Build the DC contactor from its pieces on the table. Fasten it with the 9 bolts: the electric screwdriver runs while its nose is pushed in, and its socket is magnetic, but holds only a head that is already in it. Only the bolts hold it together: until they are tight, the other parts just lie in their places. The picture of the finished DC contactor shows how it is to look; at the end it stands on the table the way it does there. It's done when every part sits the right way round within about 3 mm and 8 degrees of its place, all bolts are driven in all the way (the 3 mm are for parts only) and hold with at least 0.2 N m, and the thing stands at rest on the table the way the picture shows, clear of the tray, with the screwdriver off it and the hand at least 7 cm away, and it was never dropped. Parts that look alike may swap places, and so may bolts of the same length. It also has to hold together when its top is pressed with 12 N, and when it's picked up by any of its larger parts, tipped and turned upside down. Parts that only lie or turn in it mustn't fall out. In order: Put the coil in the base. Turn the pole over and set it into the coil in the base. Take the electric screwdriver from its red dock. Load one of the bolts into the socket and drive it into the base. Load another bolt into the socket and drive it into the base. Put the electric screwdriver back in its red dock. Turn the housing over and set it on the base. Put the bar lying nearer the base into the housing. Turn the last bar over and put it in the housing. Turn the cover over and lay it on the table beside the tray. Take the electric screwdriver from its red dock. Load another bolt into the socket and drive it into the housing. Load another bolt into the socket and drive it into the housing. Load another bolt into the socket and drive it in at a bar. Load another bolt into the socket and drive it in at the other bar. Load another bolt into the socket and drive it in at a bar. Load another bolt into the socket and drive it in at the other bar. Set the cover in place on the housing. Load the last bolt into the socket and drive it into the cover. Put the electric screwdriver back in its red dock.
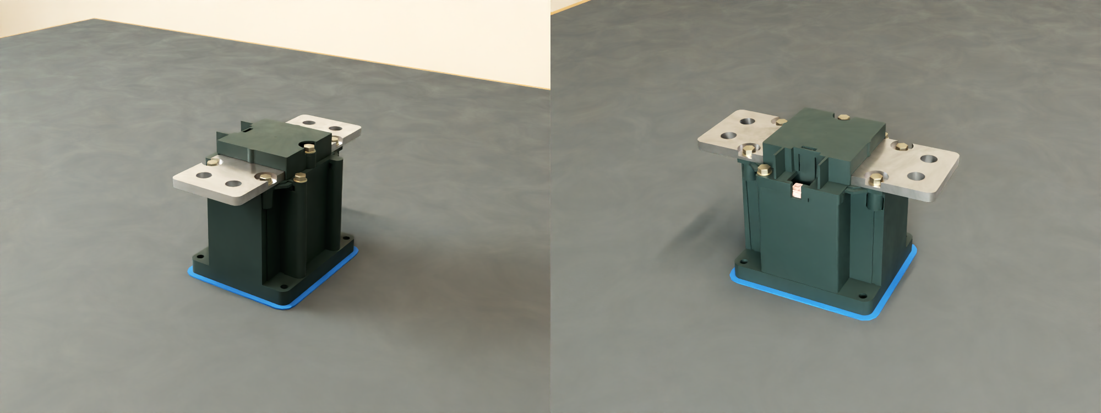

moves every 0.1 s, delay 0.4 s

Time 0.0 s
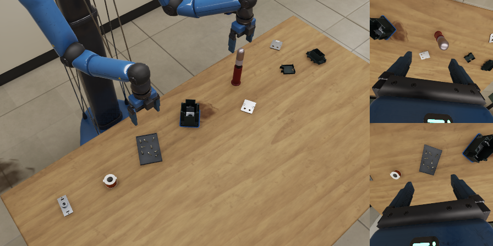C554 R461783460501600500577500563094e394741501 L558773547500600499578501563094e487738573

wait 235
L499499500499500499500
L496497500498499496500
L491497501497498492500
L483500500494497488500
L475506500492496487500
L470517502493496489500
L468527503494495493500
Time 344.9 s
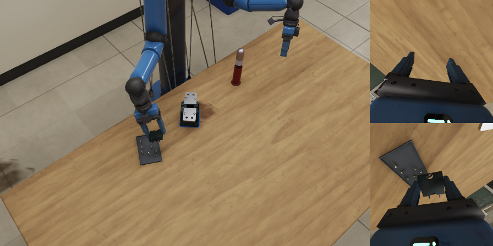C554 R466819461528590466596472505059e467772558 L618805570498594467539531587082e557773634

R459513477509506508500 L503501503503503497494
R463514480510505507500
R471516486509504505500
R481517492507502503500 L499500500500500500504
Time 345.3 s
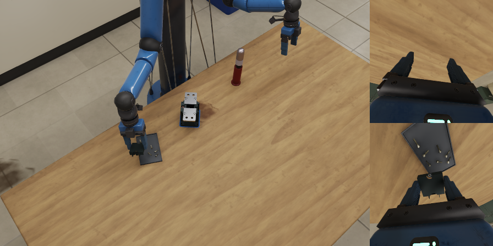C554 R447825449511595472599485491059e462769542 L624807577513598484564504577085e556773634

R491517497
R498516499
R501512500
R501508500
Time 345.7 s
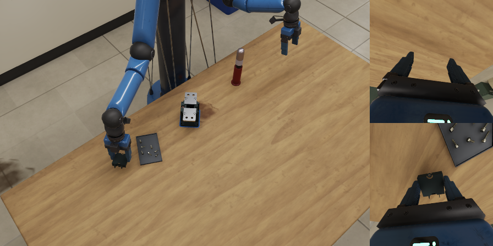C554 R431832441500599486598497482059e455760524 L625807577516598486566500575083e556773634

R501505500
hold
hold
hold
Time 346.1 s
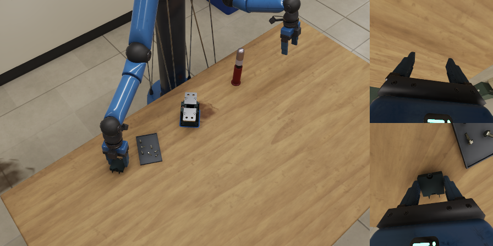C554 R428839440499599488598499482059e453756519 L625807578516598486566500575079e556773634

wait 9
R500502500501500500515
R500502500501500500511
hold
L500499499
hold
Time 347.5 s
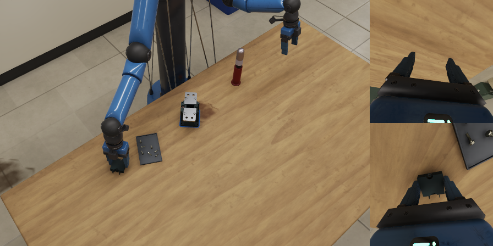C554 R429840440499599488598499481059e453756518 L625807578516598486566500575079e556773634

R500500499
hold
hold
hold
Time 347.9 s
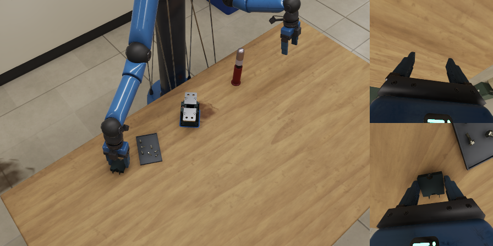C554 R429841440499599489598499481070e453756518 L625807578515598486566500575079e556773634

hold
hold
hold
hold
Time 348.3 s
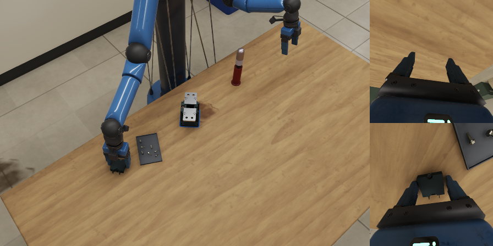C554 R429841440499599489598499481070e453756517 L625807577516598486566500575079e556773634

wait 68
R500499500 L501499499
R500496501 L503495497499500499500
R501492502 L507488493498500497500
R504487503499499500500 L513478486496501495500
R509483503498498500500 L516471481494502493500
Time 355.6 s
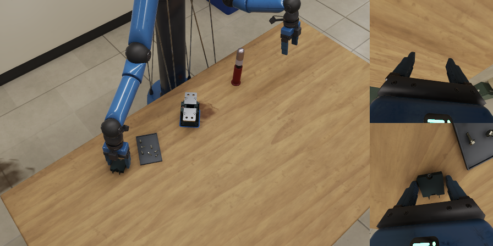C554 R429841440499599489598499481070e453756517 L625807577516598486566500575079e556773634

R519482504497495501500 L517468479494502493500
R529482505496492501500 L516470480494501494500
R536482507496490501500 L512478486496501495500
R540481508496488500500 L507487493498500497500
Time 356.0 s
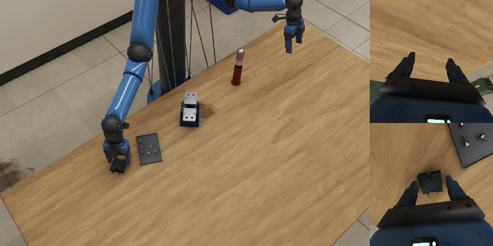C554 R430836441499599488598499483070e454758520 L629800573521596481567500575079e559773632

R542480509497487500500 L503495498499500499500
R542481510498487500500
R542482509499487499500
R542482508499487499500
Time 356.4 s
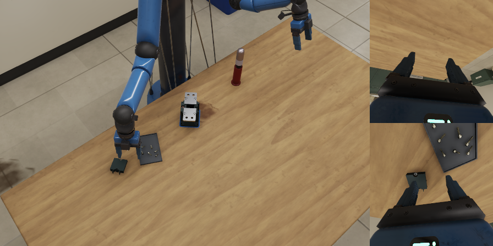C554 R443828443499598482600500495070e460764530 L635789565529592474568499573079e564772627

R543483508500487500500
R543482509500486500500
R542482510500486499500
R540483509501486499500 L500499500
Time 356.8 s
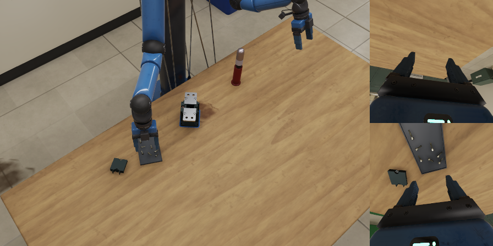C554 R462819447503598479599500515070e466768538 L635788565529592474568499573079e565772626

R537485507501487500500
R532487506500489500500
R522492504500493499500
R512495503500496499500
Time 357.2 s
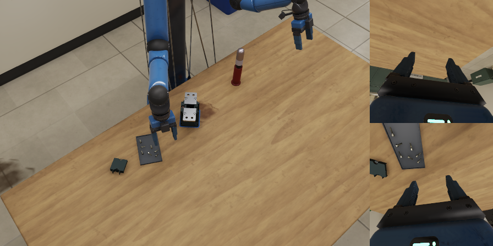C554 R481811451507598480593500536070e471769541 L635788565529592474568499573079e565772626

hold
hold
hold
hold
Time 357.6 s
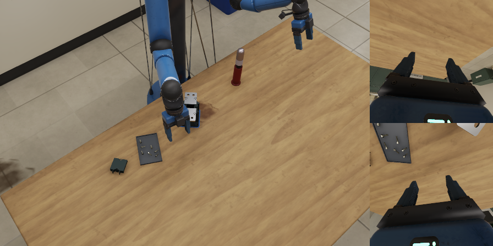C554 R493806453510598481588500548070e474769541 L635788565529592474568500573079e565772626

hold
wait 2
B499496500
B497490500
B495483500
